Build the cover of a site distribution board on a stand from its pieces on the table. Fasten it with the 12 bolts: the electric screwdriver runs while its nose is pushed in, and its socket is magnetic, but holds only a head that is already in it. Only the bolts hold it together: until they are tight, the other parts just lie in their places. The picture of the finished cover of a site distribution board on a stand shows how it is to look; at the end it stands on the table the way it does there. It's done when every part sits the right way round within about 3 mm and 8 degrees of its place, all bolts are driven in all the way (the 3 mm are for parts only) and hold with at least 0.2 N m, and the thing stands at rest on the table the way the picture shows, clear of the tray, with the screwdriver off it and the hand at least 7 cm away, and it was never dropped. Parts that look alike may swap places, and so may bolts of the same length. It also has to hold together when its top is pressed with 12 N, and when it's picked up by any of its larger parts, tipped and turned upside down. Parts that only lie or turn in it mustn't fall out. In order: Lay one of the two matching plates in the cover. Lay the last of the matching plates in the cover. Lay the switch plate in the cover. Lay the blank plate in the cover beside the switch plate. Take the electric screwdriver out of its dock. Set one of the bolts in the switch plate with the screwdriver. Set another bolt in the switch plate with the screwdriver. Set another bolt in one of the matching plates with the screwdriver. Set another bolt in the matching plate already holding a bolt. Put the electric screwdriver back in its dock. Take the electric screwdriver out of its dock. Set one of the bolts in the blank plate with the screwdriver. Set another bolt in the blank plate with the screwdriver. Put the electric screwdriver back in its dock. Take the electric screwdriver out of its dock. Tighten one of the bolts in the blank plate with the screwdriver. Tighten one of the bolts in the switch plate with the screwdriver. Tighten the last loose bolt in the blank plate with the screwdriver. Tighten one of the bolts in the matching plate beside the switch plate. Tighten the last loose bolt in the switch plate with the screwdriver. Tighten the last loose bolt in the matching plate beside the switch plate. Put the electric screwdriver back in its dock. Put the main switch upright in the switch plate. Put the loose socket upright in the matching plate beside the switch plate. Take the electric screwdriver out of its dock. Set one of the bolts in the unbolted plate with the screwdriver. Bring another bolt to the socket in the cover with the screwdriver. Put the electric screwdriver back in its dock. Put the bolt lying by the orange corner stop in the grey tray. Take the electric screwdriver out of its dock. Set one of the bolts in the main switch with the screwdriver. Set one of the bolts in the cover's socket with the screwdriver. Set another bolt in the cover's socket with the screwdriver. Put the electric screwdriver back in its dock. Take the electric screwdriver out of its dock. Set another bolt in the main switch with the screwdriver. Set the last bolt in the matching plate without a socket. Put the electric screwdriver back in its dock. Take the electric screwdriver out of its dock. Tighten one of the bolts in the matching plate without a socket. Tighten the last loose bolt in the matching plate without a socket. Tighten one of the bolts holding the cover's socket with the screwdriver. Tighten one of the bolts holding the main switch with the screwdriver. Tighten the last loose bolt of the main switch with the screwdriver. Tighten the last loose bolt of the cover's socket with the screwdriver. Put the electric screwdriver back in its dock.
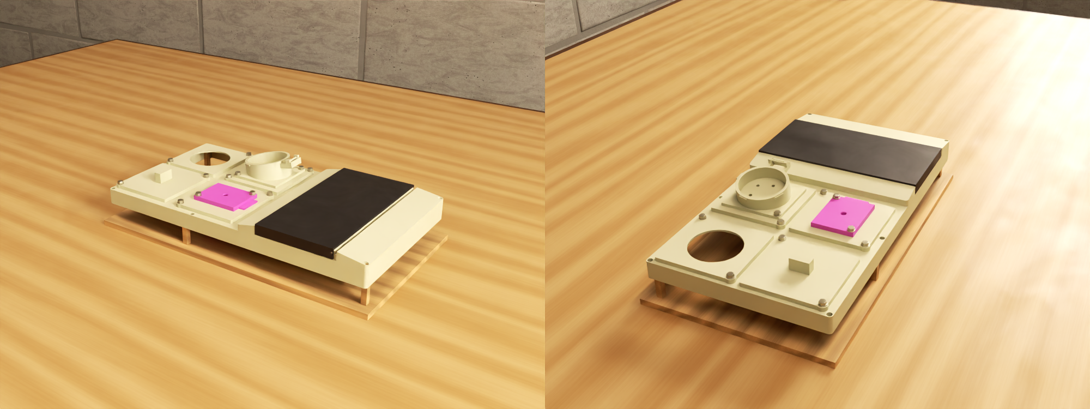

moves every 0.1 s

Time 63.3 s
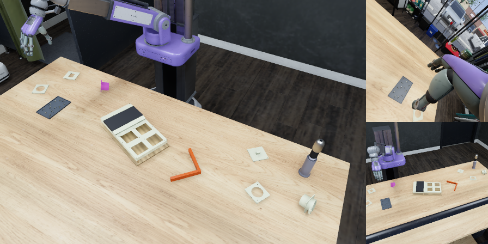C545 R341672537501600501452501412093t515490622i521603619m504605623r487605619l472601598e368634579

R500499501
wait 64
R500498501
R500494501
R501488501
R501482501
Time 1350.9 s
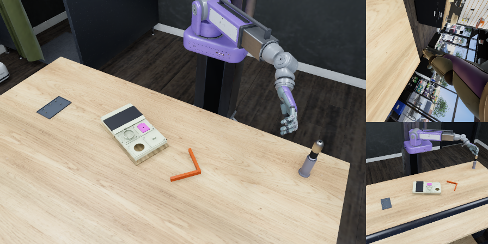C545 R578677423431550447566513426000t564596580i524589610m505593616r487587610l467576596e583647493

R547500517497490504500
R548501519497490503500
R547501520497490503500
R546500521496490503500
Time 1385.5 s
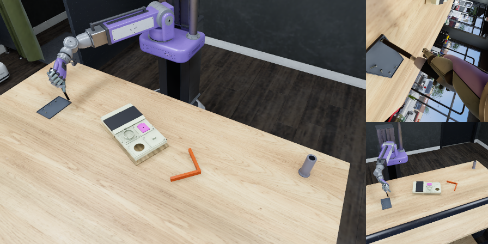C545 R336720532423545455553507416000t565596579i522547588m505538583r489536579l472540574e380693593

R481504500504509485500
R482506501504509485500
R482508502504509485500
R483509504504509485500
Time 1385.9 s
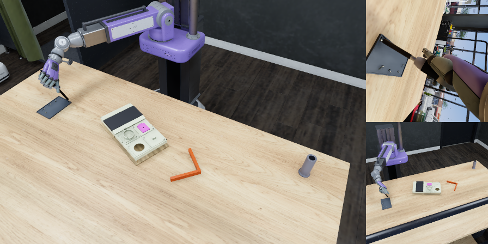C545 R328725533430564468542501409000t565596579i522547588m505538583r489536579l472540574e371690589

R483509505504509485500
R484510505504509485500
R486512505504509485500
R487513505504509485500
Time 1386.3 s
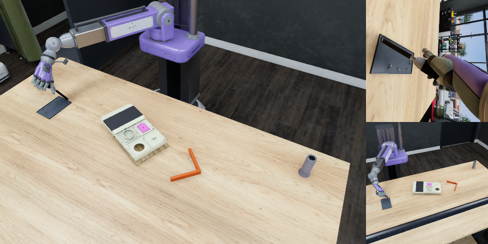C545 R321731535442579481530499405000t565596579i522547588m505538583r489536579l472540574e361689586

R487513506503509485500
R487513507503509485500
R487514508504508485500
R489516508504508485500
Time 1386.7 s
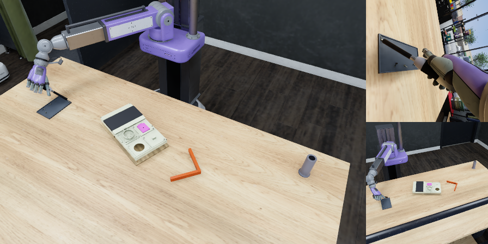C545 R316738539459591491518499402000t565596579i522547588m505538583r489536579l472540574e351691584

R491516508504509486500
R492516509504509486500
R493515509503508487500
R495512507502506490500
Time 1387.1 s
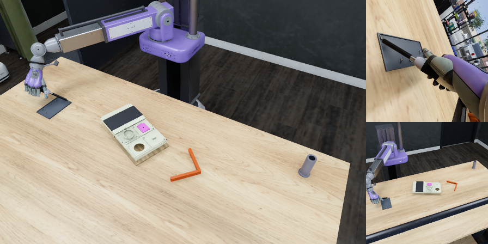C545 R313746542477597500505501400000t565596579i522547588m505538583r489536579l472540574e342694583

R498508504502504493500
R500503502
hold
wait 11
R501499501
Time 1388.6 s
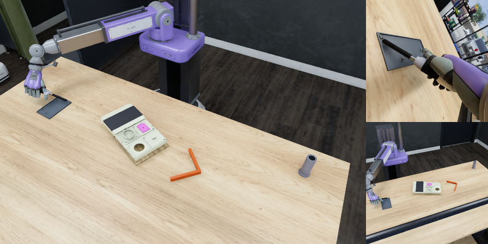C545 R313747543481598502503503400000t565596579i522547588m505538583r489536579l472540574e340696583

R501500501500501500500
R502501501
R503501501499501500500
R504501500
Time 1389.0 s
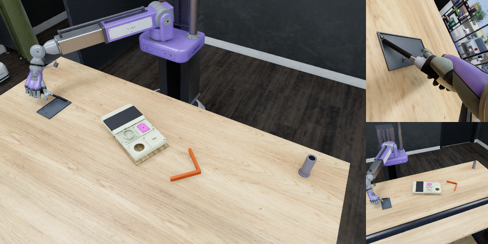C545 R314748543481598502502502400000t565596579i522547588m505538583r489536579l472540575e341697583

R504500500i500498496
R504500500
R504500500
R503501501500501501500
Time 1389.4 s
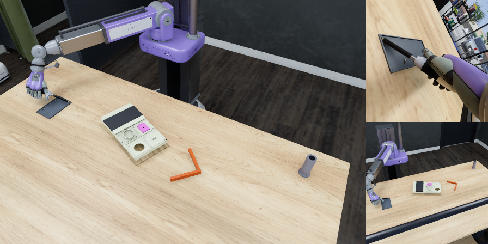C545 R315749543482598502501502400000t564596578i522546588m505538583r489536579l472540575e342697583

R502503506500504499500m500499495
R503506510500507497500r500499496
R504509511500509496500
R504511510499509495500
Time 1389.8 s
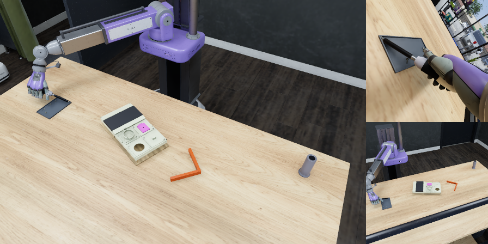C545 R316751546488599503492502400000t564597578i522546588m505538583r489536579l472540575e343699585

R504512508499507495500i500498496
R504511506499504495500
R504508503499502497500m500499495
R503506501500500499500i500498496
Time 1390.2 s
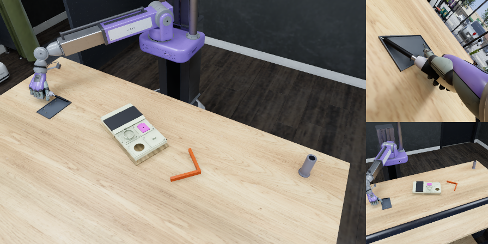C545 R317755548498600501484500401000t563597577i522546587m505537583r489536579l472540575e341703588

R502505500500500500500
R502504500500500500500
R502504500
R502503500501499501500
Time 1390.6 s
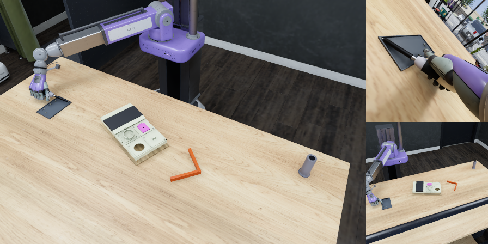C545 R317757548502600500484500401000t563597577i521546587m505537582r489536579l472540575e339704589

Rr500499496
hold
R503500500
hold
